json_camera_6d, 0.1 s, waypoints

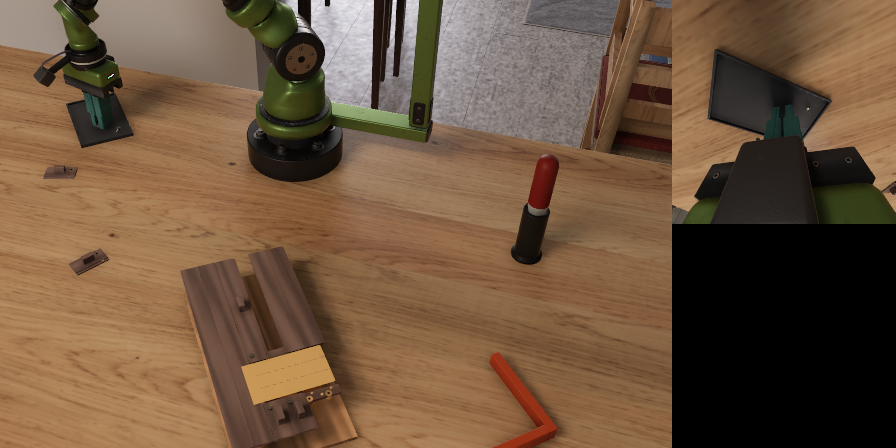R -436 -196 1446, -1 74 67, 86 35 -38, 6. Camera 856, 1 -74 -68
{"arm": {"position": [-0.436, -0.196, 1.446], "rotation": [0.512, -0.577, 0.636, 0.859, 0.349, -0.375], "gripper": 0.006}}

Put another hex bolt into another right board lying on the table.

{"arm": {"position": [-0.436, -0.194, 1.447], "rotation": [0.513, -0.577, 0.636, 0.859, 0.349, -0.376], "gripper": 0.000}}
